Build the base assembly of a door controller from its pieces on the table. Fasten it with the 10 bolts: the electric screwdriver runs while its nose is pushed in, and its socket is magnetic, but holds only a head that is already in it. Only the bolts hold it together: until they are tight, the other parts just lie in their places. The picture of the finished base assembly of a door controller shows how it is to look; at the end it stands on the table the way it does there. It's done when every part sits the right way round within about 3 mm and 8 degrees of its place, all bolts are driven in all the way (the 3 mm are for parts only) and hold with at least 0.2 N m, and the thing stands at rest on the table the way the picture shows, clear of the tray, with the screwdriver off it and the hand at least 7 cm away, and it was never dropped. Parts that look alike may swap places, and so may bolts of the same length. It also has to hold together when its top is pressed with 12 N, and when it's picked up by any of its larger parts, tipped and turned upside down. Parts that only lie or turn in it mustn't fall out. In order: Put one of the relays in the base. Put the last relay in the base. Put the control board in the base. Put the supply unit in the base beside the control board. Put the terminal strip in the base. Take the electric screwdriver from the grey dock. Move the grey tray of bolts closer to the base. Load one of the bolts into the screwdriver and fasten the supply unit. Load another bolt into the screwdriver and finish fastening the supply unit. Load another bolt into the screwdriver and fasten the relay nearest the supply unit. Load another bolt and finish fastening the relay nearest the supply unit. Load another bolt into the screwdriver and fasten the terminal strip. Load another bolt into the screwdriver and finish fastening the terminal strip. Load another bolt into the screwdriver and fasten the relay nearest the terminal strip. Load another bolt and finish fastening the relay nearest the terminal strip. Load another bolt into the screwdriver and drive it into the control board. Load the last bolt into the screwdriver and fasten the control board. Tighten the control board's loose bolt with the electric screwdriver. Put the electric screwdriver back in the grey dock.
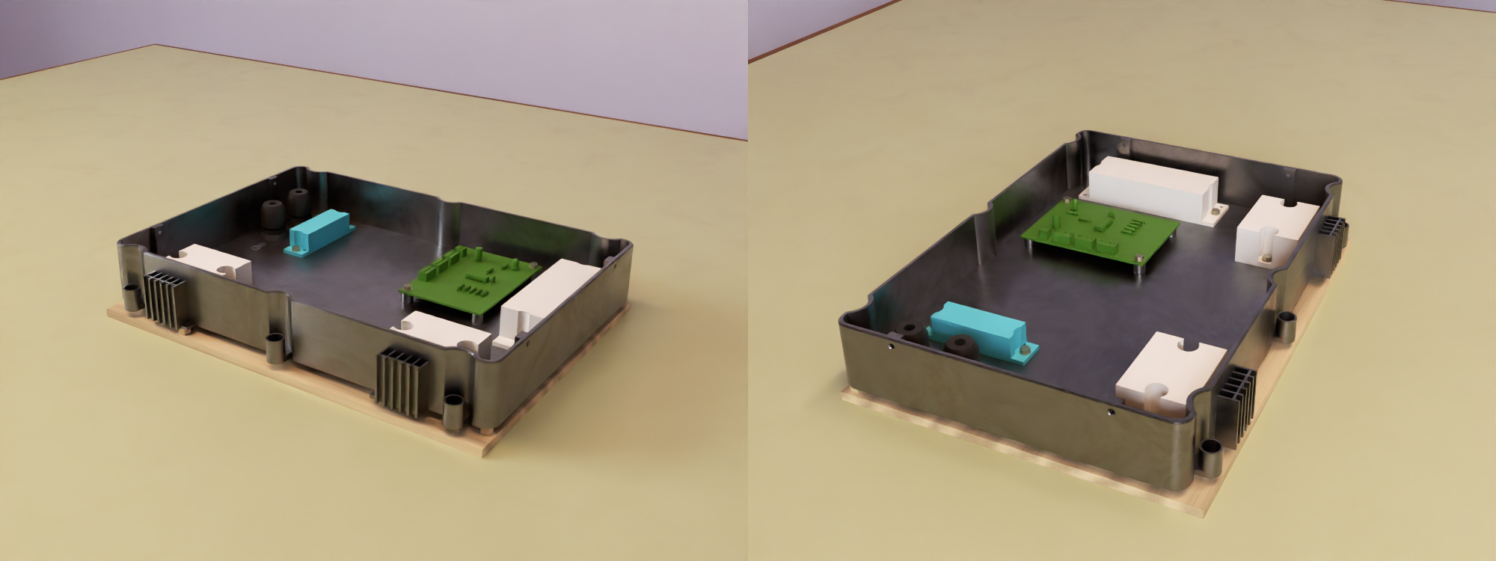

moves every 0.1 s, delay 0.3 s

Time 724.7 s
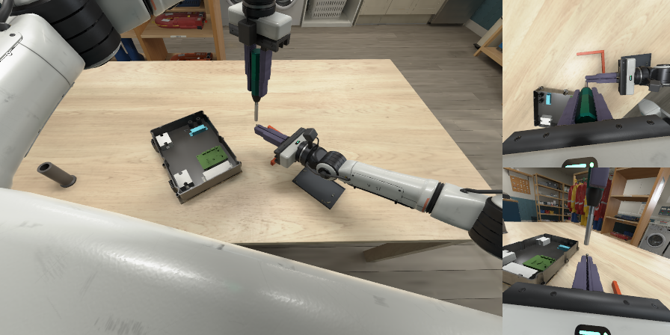C557 R505614363430519568570500572002e598569267 L505580361501600500575499434029e444524319

hold
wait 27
L500503501500496500500
L501507502500493500500
L501511502500491500500
L501511502501491500500
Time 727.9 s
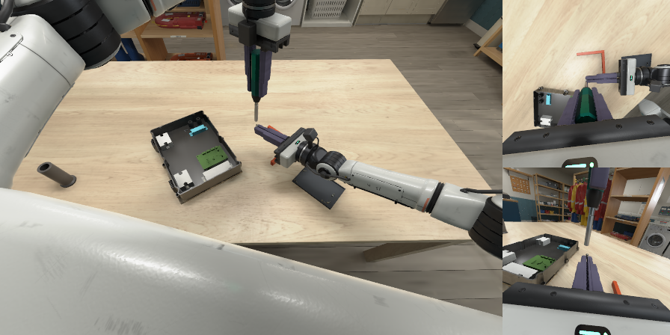C557 R505614363429519568570500572002e598569267 L505580362502600500577499436029e444525319

L501508501
R500499500 L501504501500500500500
L500502500500504500500
L500501500500506500500
L499500500500506500500
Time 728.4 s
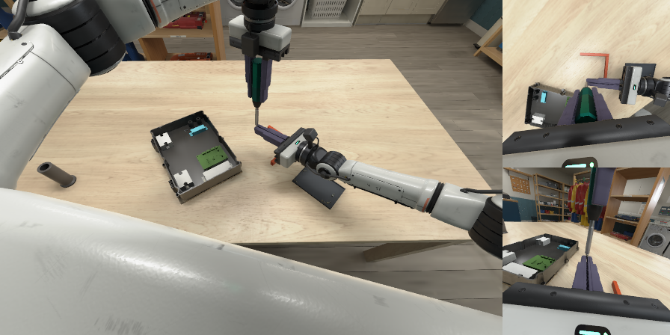C557 R505614363429519568570500572002e598569267 L506586363502600500583499444029e444527319

L499500499500506500500
L500500499500507500500
L501500500500507500500
L501500500500506501500
L500499500500506501500
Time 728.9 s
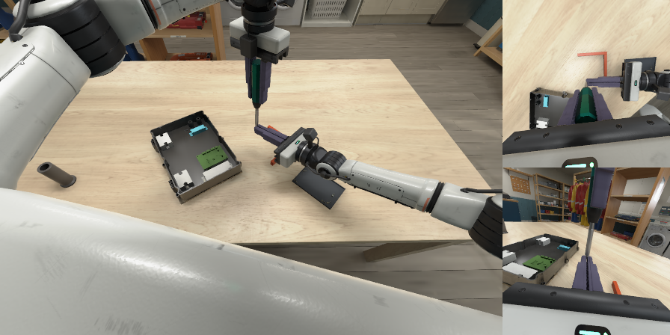C557 R505614363429519568570500572002e598569267 L505586362502600500576499435029e443528319

L499499500500506500500
L499499500500506500500
L500499500500507500500
L500499500500506500500
L500500500500501500500
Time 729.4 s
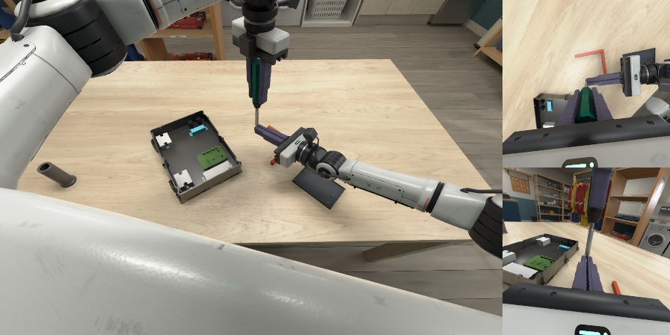C557 R505614363430519568570500572002e598569267 L506586362502600500568499426029e444527319

L500500500500497500500
L500500500500497500500
hold
hold
hold
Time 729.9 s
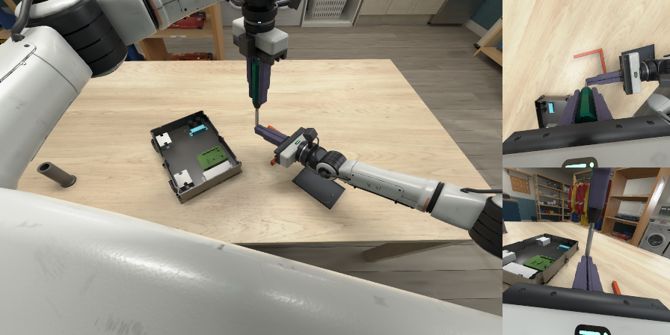C557 R505614363430519568570500572001e598569267 L506586363502600500566499425029e444528319

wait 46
R500500500500500500515
R500500500500500500509
hold
hold
hold
hold
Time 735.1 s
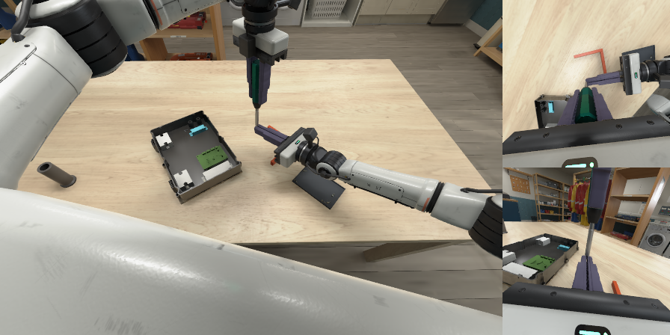C557 R505614363430519568570500572005e598569267 L506586363502600500566499425029e444528319

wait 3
R501500499
R502500498 L500498500
R505499495 L498496500
R508499492500500498500 L495493500
R512500490499499495500 L487493502
R514502489499499492500 L479495504
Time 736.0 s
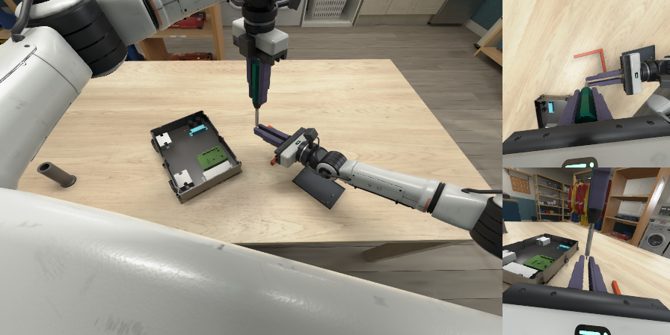C557 R506614362430519568570500572011e599569266 L505586363502600500566499425029e444527319

R514505490498499488500 L468500506
R513508490497498485500 L460505508
R514508492498497484500 L455509508
R515508492498497484500 L453510508
R516509492497498483500 L453509508499500501500
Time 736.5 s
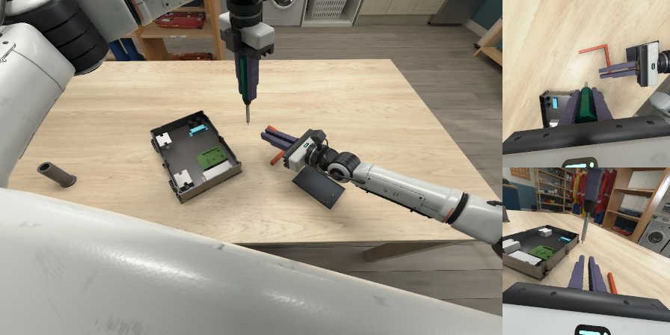C557 R512616357432531567568491573011e605572257 L494585365502600500566499425029e432528319

R516509492496497483500 L454507509
R516509493496496484500 L454508511
R516509492496495484500 L454510511
R515509491495495484500 L454510509
R516508491495494484500 L456509508
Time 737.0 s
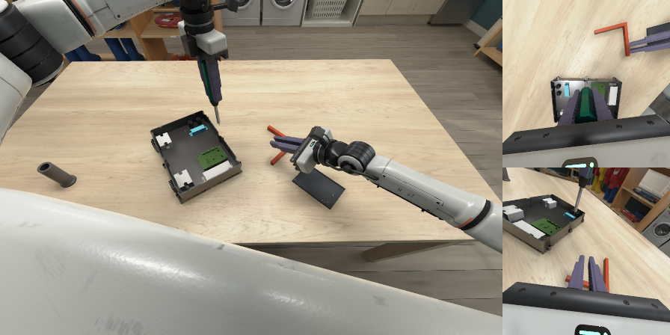C557 R521620353442555561558475578011e609568257 L468590370501600499566499425029e415531315

R516507490495494484500 L464509507
R516507490495494484500e500481511 L473509505
R515507491494494485500 L484507503
R516508492494494485500 L492505502
R517508491494493485500 L498502501
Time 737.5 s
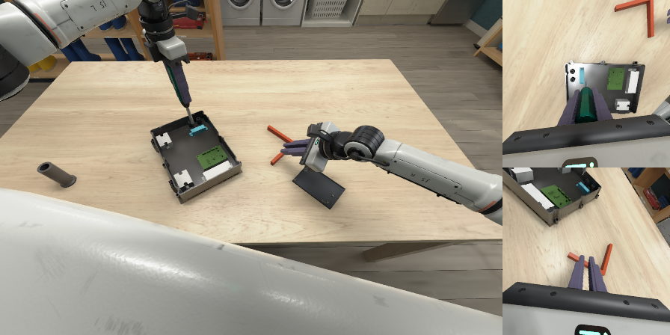C557 R530625347457575550540467585011e610559261 L446596375502600499566498425029e406533311

R517507490493492485500
R516506490493492486500
R517507491493492486500
R517507491492492487500
R516507490491493487500
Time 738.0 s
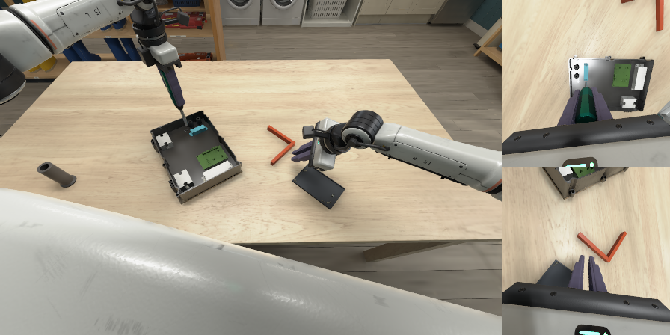C557 R538629342475590535519469593011e608552267 L442598376501600499566499425029e405534311

R514506491492493488500
R513505492494493490500
R510503495496495493500
R506502497497497495500
R502501499498499497500
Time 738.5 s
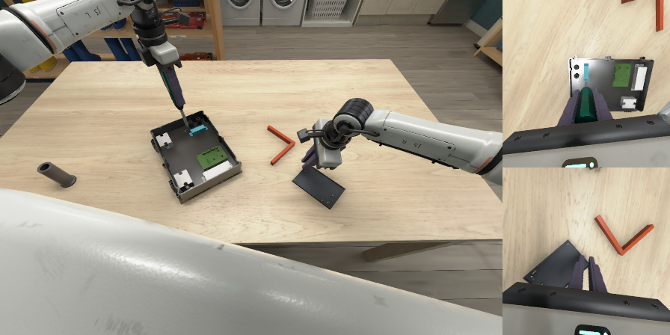C557 R547633337493598519498481598011e603549272 L442598376501600499566499425029e405534311

hold
L500499500
hold
hold
hold
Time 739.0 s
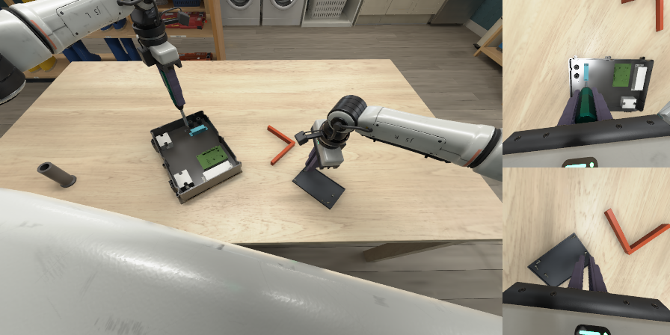C557 R549634336499599515494485599011e601548274 L442598376501600499566499425029e405534311

hold
hold
hold
hold
hold
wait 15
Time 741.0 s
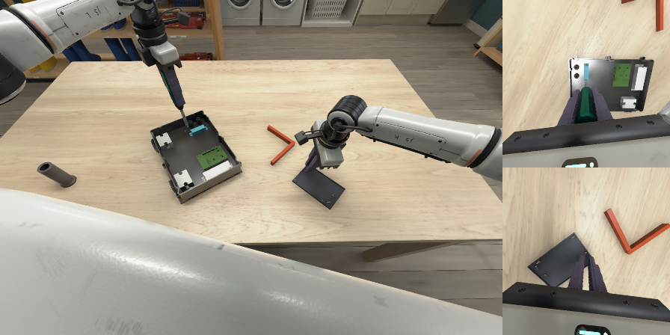C557 R549634336499599515494485599011e601548274 L442598376501600499566499425029e405534311

hold
hold
hold
hold
hold
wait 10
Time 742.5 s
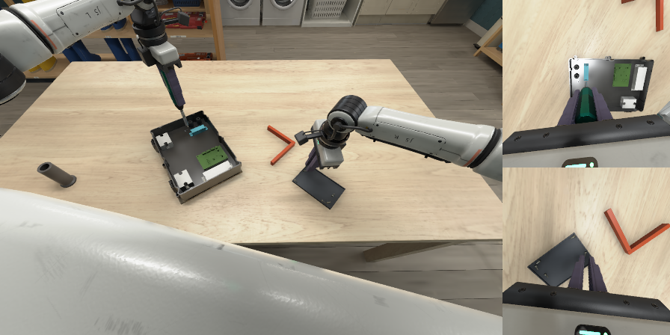C557 R549634336499599515494485599011e601548274 L442598376501600499566499425029e405534311

hold
hold
hold
hold
hold
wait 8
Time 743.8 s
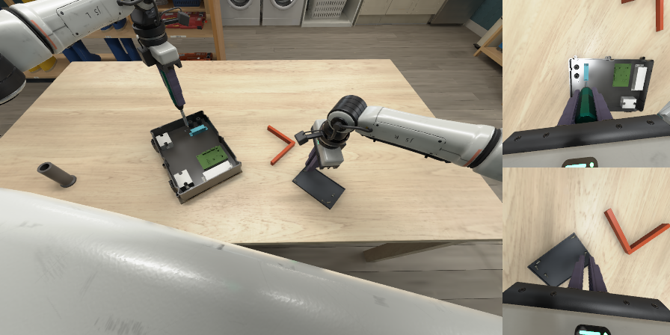C557 R549634336499599515494485599011e601548274 L442598376501600499566499425029e405534311

hold
hold
hold
hold
hold
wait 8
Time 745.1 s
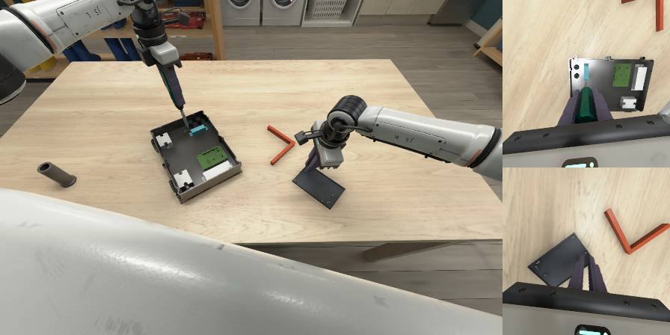C557 R549634336499599515494485599011e601548274 L442598376501600499566499425029e405534311

hold
hold
hold
hold
hold
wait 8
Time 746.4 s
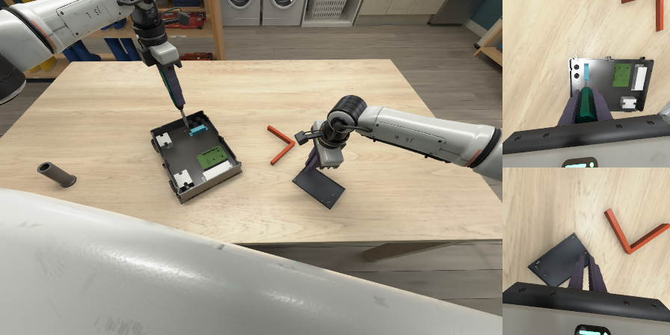C557 R549634336499599515494485599011e601548274 L442598376501600499566499425029e405534311

hold
hold
hold
hold
hold
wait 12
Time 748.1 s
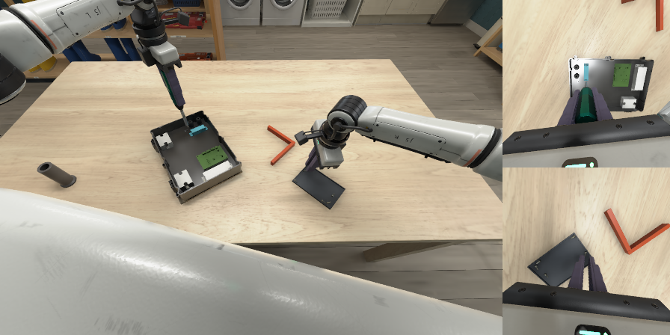C557 R549634336499599515494485599011e601548274 L442598376501600499566499425029e405534311

hold
hold
hold
hold
hold
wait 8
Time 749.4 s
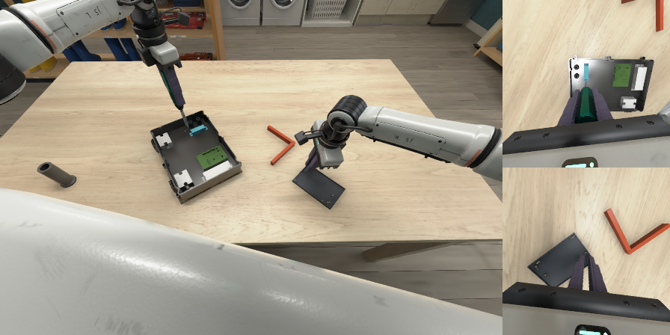C557 R549634336499599515494485599011e601548274 L442598376501600499566499425029e405534311

hold
hold
hold
hold
hold
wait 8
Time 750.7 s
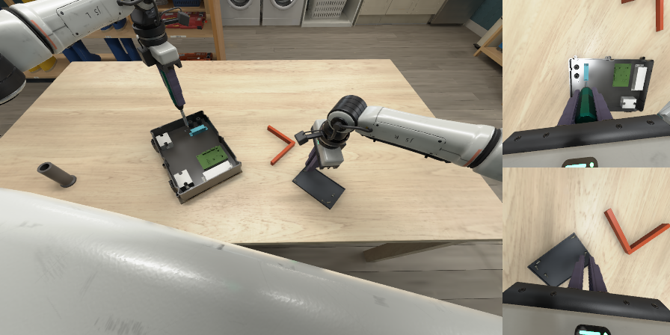C557 R549634336499599515494485599011e601548274 L442598376501600499566499425029e405534311

hold
hold
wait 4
L500500500
R500502499 L500505500
R498505499 L500511500
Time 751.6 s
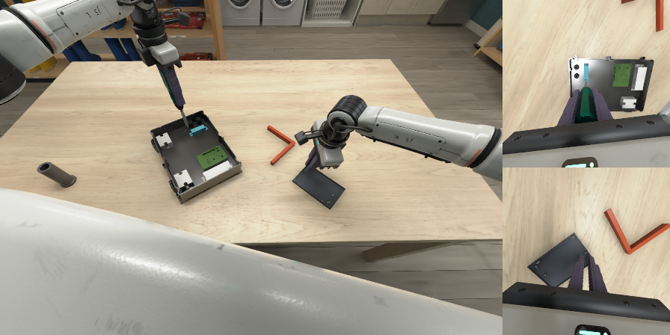C557 R549634336499599515494485599011e601548274 L442598376501600499566499425029e405534311

R497508500500501500500 L500518500
R498509500 L499521500e499505499
R499509500e498503501 L499515500
R499507499 L499507500
R499503500 L500503499
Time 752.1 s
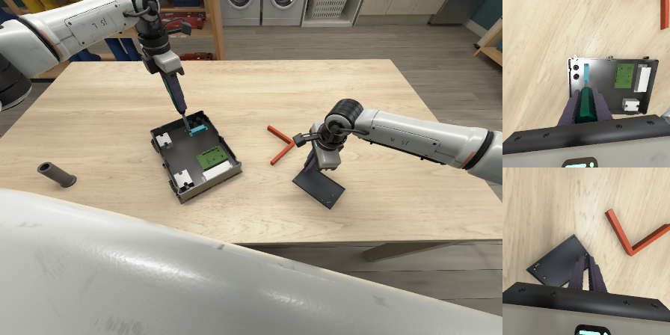C557 R548636336499599515495485599011e600550274 L442606376501600499566499425029e405536311

R500503499500501500496 L500503500
L502500501
L503501501
L501501501
R500500500500500500497 L498500501
